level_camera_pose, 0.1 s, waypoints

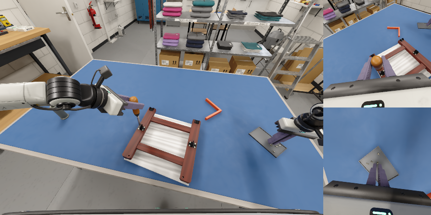R 571 562 262, 2 100 5, -96 0 30, 8. L -104 365 344, 49 70 52, 73 0 -69, 35. Base. Camera 586, 0 75 66, 100 0 0
R643641316502600505404500530008 L474591336549570552573500431035 B500500500

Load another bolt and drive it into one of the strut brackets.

R643642316502600505404500530009 L474592336548571552573501432000 B500500501
